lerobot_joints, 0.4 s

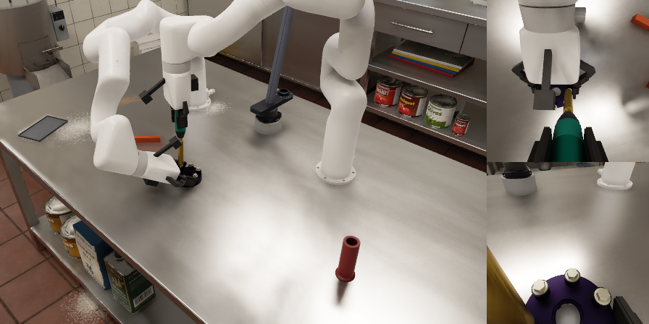R joints 7 56 26 86 21 83 -139, 404 14 23, -80 30 -52, 35 94 0, 83. L joints 36 1 11 120 -2 57 28, 389 -12 205, 4 -1 -100, -34 -94 0, 32. Camera 1080 887 861, -59 -55 -59, -68 73 0
{"right_j1.pos": 6.9, "right_j2.pos": 55.9, "right_j3.pos": 26.3, "right_j4.pos": 86.2, "right_j5.pos": 20.8, "right_j6.pos": 83.3, "right_j7.pos": -139.1, "right_grip.pos": 94, "left_j1.pos": 36.1, "left_j2.pos": 1.1, "left_j3.pos": 10.6, "left_j4.pos": 120.1, "left_j5.pos": -1.7, "left_j6.pos": 57.1, "left_j7.pos": 28.0, "left_grip.pos": 36}

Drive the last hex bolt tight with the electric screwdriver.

{"right_j1.pos": 6.9, "right_j2.pos": 55.9, "right_j3.pos": 26.4, "right_j4.pos": 86.3, "right_j5.pos": 20.8, "right_j6.pos": 83.3, "right_j7.pos": -139.1, "right_grip.pos": 89, "left_j1.pos": 36.1, "left_j2.pos": 1.4, "left_j3.pos": 10.7, "left_j4.pos": 120.2, "left_j5.pos": -1.9, "left_j6.pos": 56.9, "left_j7.pos": 28.2, "left_grip.pos": 0}
